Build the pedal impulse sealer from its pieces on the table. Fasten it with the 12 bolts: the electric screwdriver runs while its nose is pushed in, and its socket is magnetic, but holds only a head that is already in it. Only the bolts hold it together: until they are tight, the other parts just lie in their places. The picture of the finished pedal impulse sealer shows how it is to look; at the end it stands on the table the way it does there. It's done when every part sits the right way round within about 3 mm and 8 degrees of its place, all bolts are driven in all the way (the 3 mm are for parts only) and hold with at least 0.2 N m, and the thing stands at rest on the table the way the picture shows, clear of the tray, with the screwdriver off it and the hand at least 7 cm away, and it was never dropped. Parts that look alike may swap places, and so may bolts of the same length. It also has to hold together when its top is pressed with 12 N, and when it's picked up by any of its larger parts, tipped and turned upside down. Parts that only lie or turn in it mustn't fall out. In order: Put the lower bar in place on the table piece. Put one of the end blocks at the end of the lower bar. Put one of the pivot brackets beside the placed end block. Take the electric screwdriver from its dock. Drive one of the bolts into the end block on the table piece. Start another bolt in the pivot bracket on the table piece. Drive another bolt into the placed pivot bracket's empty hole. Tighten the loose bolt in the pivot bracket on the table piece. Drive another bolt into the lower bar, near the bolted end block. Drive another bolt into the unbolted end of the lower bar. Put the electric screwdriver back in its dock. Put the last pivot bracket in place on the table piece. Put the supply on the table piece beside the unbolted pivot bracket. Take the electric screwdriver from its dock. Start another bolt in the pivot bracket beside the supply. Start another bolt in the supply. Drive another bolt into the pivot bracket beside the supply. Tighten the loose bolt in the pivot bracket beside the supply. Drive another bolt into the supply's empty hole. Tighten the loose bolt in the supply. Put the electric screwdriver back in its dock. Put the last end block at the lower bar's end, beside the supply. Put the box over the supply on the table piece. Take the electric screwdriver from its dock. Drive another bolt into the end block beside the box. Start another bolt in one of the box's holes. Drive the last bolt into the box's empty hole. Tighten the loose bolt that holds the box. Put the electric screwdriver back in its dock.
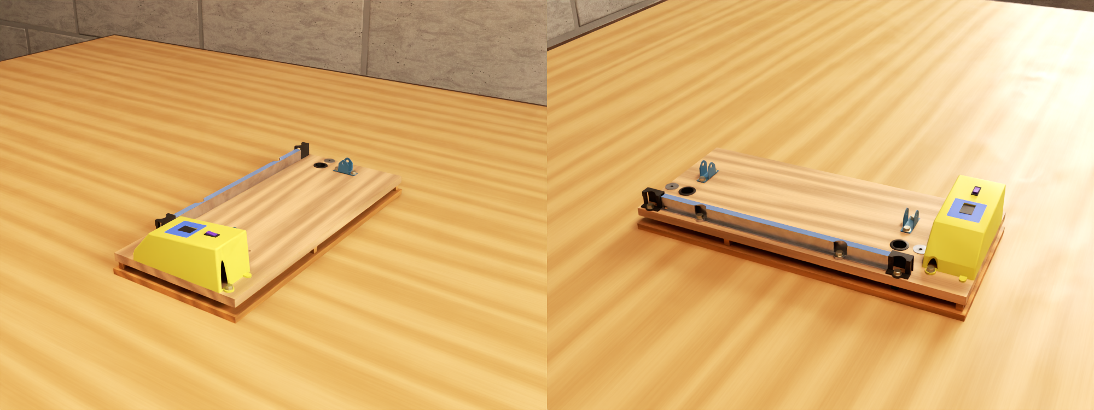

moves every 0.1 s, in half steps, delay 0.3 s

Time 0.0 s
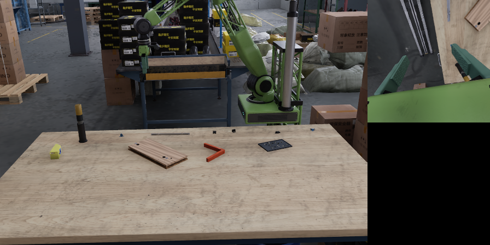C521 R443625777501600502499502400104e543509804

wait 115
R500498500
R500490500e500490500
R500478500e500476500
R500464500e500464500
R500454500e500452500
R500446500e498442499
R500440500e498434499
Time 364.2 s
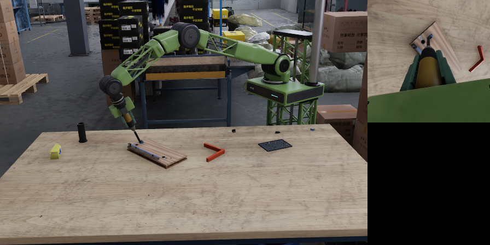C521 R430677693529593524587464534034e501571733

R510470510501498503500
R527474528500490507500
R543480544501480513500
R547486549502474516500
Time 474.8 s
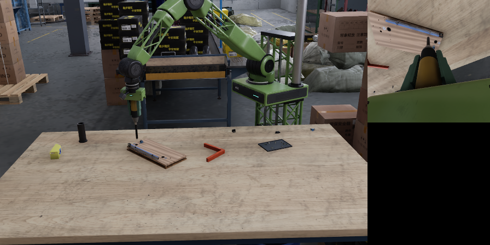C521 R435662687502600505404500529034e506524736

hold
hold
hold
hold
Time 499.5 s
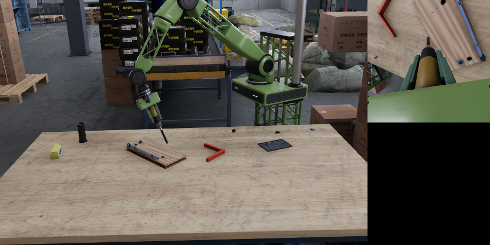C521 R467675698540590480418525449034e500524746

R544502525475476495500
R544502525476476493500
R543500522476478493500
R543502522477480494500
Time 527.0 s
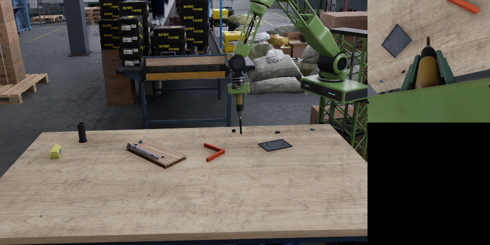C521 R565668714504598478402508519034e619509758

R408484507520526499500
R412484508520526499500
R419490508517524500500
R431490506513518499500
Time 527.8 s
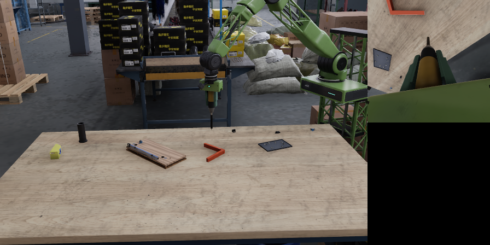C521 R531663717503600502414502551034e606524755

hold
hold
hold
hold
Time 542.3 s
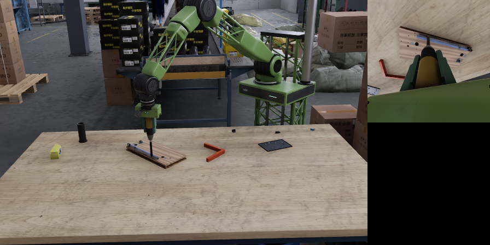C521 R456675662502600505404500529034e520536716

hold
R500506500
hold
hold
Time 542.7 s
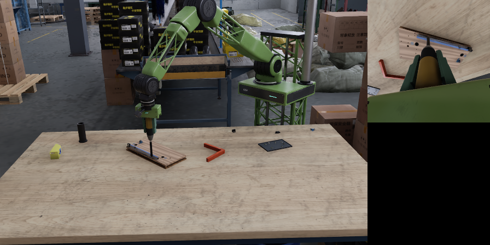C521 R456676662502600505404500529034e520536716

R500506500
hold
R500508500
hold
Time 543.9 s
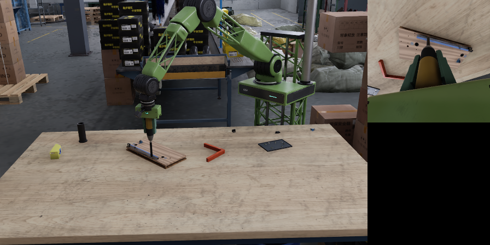C521 R456676662502600505404500529034e520536716

hold
hold
R500508500
hold
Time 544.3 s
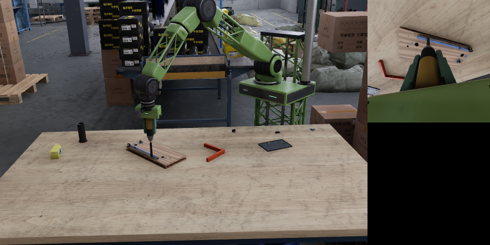C521 R456676662502600505404500529034e520537716

hold
hold
hold
hold
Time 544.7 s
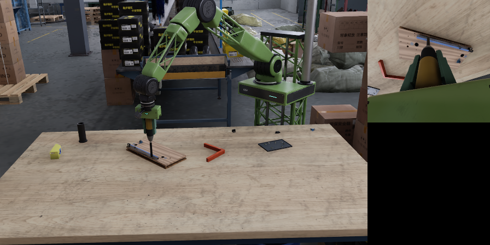C521 R456677662502600505404500529034e520537716

hold
hold
hold
hold
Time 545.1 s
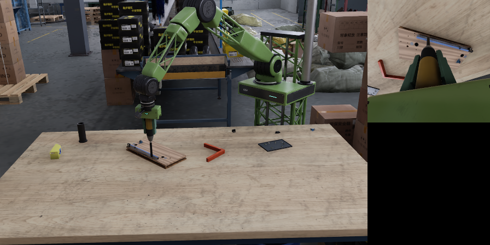C521 R456677662502600505404500529034e520537716

hold
R498502499
R498500499
R498500499
R500500500
R500500500
R500500500
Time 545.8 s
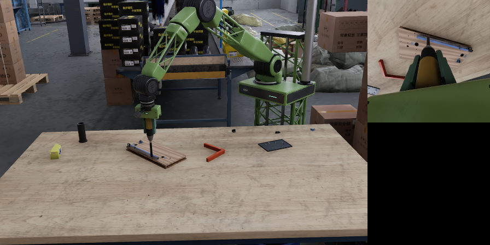C521 R456676662502600505404501529034e520537716

hold
hold
hold
hold
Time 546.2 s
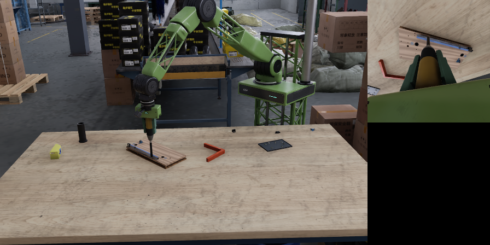C521 R456676662502600505404500529034e520536716

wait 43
R498500499500500500500
R497500498501500498500
R496500495503500495500
R493500493506500495500
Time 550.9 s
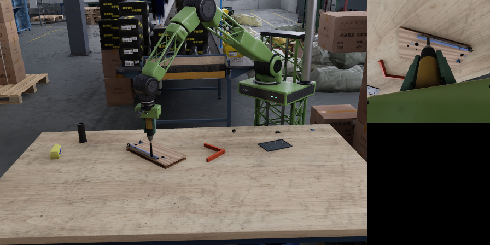C521 R456676662503600505404501529034e520537716

R491500492507500493500
R489500488508500491500
R487500487508500491500
R486500485510500490500
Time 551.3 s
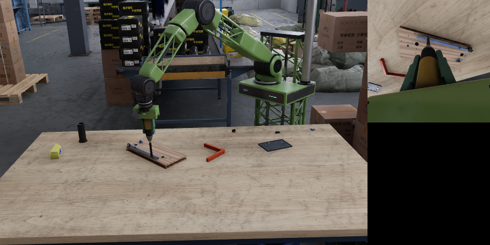C521 R454676660508599511404505529034e518541714

R486500488508500491500
R488502489507500493500
R491500492507500493500
R491500492508500491500
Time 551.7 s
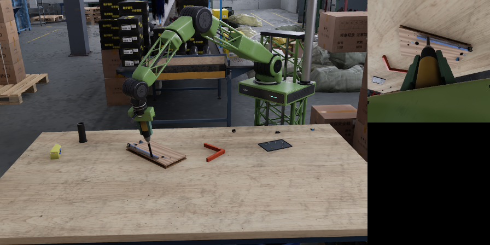C521 R452676658516597518405510530034e514551711

R493500493507500490500
R491500492506500492500
R491500492507500493500
R491502492508500491500
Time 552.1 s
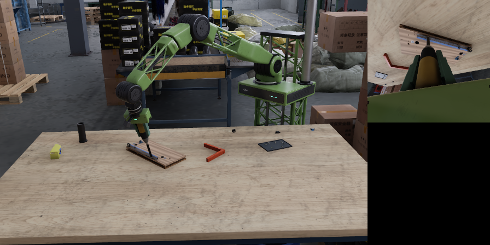C521 R450676656523594524406515531034e511559708

R491500492506500492500
R495498494505500493500
R496496495505500496500
R496496495504500498500
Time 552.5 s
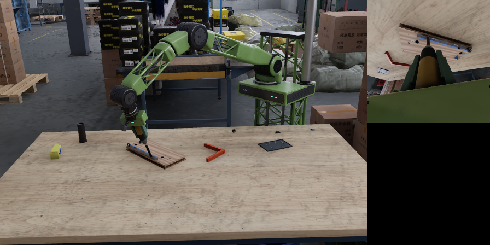C521 R448677654528591529407519531034e508569705

R495492497
R497486498497500501500
R497480501
R496472502499498502500
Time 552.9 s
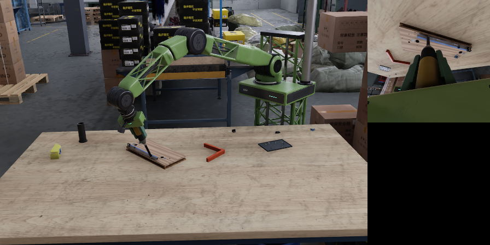C521 R447676653529590531407519532034e507573704

R492468502497492501500
R485464504494482501500
R479466510492472502500
R479470510492468502500
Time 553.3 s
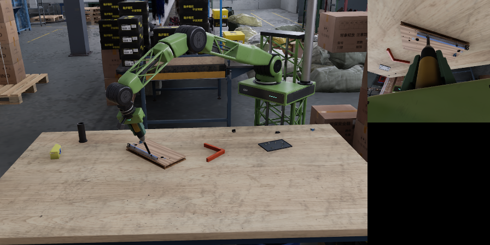C521 R446671653528591530406519529034e508569705

R480474508490466500500
R480476508490466500500
R479476510490466500500
R479476510490466500500
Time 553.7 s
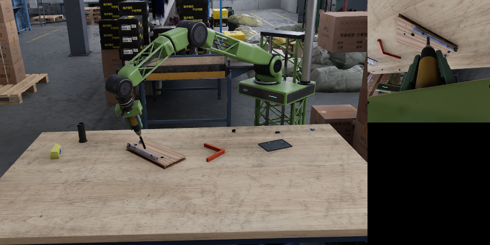C521 R441665655521593530402520505034e509563708

R480478508492466502500
R480476508491466503500
R480476508489466502500
R478476507490466500500
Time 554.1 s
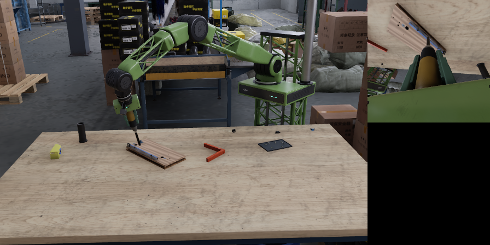C521 R436660657513595527404519478034e510557711

R478476507490466500500
R480476508490466500500
R480476508490466500500
R479480505490466500500
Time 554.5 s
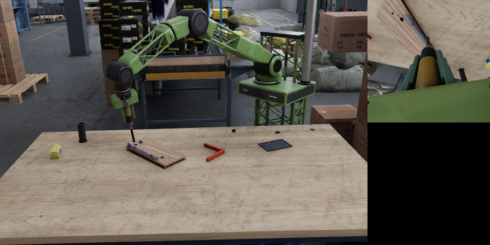C521 R431655659505598521415515449034e511550714

R478480507489466502500
R478476507489466502500
R480476508490468500500
R481478506492468502500
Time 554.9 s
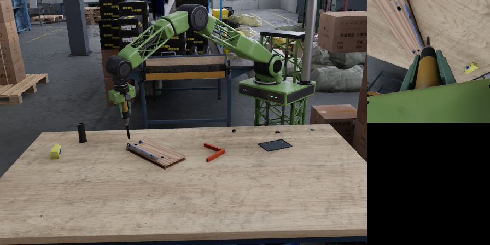C521 R426651660500599515429511430034e511545719

R482478509492472502500
R484478509493476500500
R483480508493480500500
R485484504494486501500
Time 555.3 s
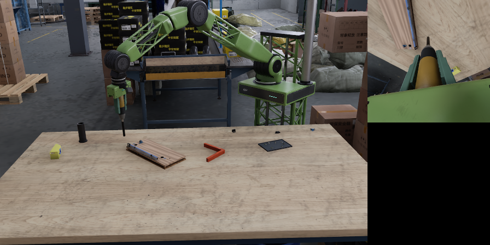C521 R422646662497600508448505415034e510541723

R489488505497492501500
R495494504500496500500
R499496502
hold
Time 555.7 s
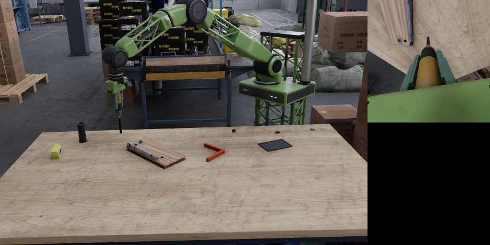C521 R419643663496600503459502409034e509539726

hold
hold
B502497495
B510491482
B521482465
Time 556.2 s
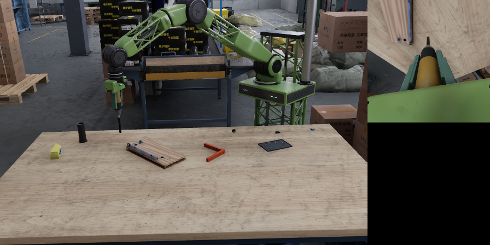C521 R418643663496600504459502409034e509539726

B530474450
B536471441
R500498500 B537472440
B534477446
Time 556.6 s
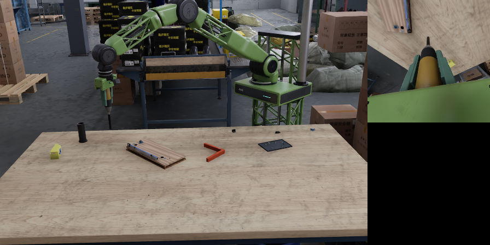C521 R393643685497600504450502413034e490539739

B527484458
B517491475
hold
hold
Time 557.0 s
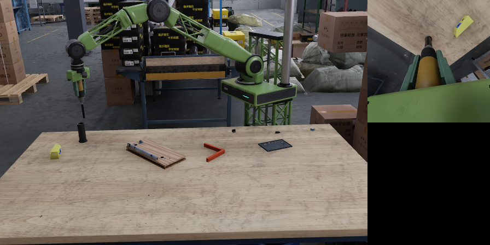C521 R353643728498600504436502423034e459540764

hold
hold
hold
hold
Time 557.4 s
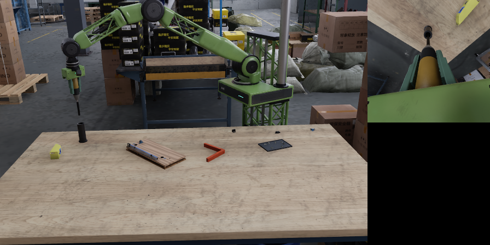C521 R353643729497600504436502423034e457539765

hold
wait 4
R500500500
R502508501
R502518501
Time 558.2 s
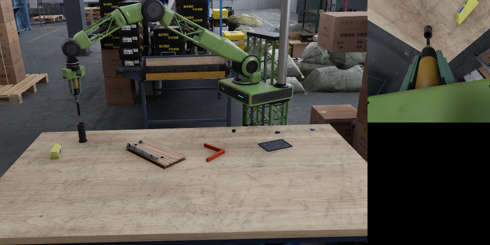C521 R353643729498600504436502423034e457539765

R501524503
R499526504
R498522503
R499516502
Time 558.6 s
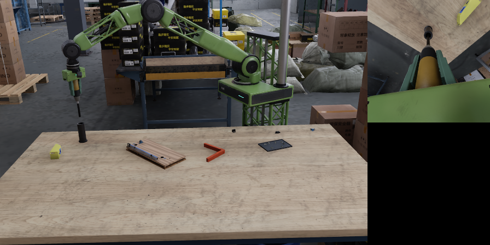C521 R353647730498600504436502423034e456541765

hold
hold
hold
hold
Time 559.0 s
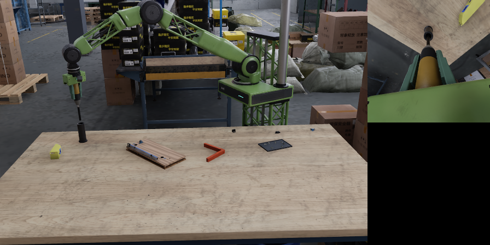C521 R353651730498600504436502423034e455542765

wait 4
R500500500
R499504497
R499508497
R500510500
R500508500
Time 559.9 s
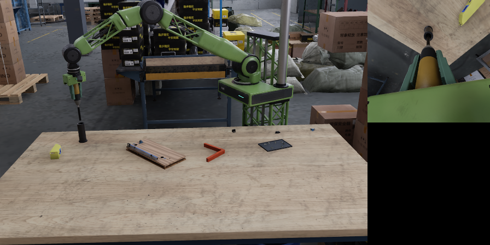C521 R352651730498600504436502423034e455543765

R500508500
R500510500
R502510501
R502510501
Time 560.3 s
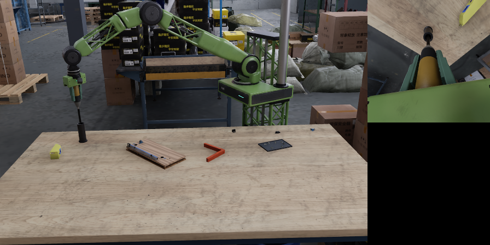C521 R352654730498600504436502423034e454544765

R500508500
R500508500
R500508500
R500508500
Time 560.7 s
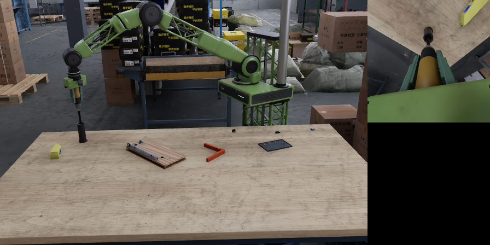C521 R352656730498600504436502423034e454545765

hold
hold
hold
hold
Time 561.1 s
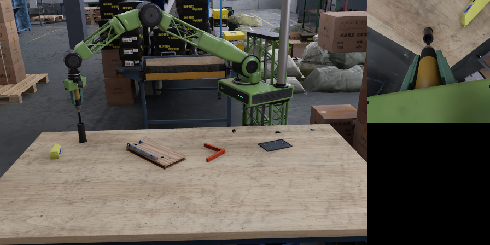C521 R352658730498600504436502423034e453546764

hold
R500506500
R500520500
R500534500
R499542502
R499544502
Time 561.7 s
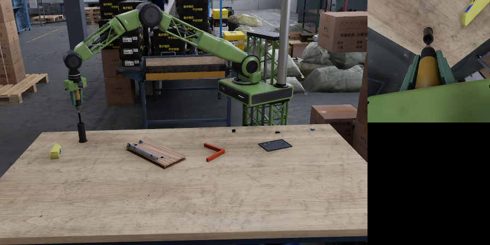C521 R352662730498600504436502423034e453547764

R502546501
R502544501
R500538500
R499528497
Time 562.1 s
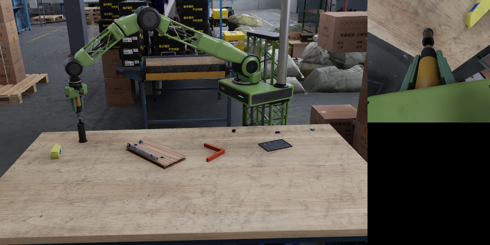C521 R352671730498600504436502423034e450552763

R501520498
R500512500
hold
hold
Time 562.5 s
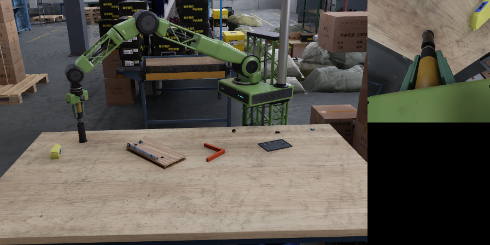C521 R352678730498600504436502423034e449556763

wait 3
R500500500
R500502500
R500504500
R500504500
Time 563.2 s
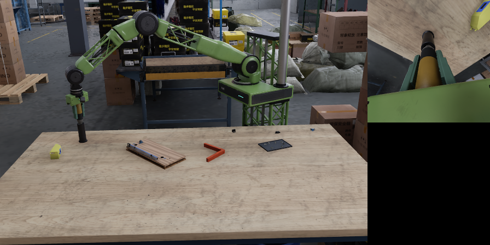C521 R352679730498600504436502423034e448556763

R500502500
R500500500
R500502500
hold
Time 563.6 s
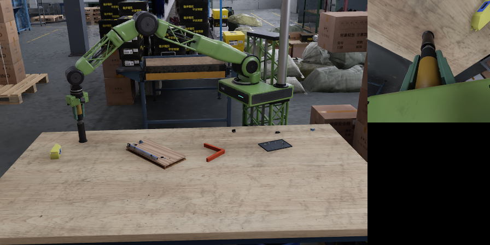C521 R352680730498600504436502423034e448557762

R501502498
hold
hold
R501502498
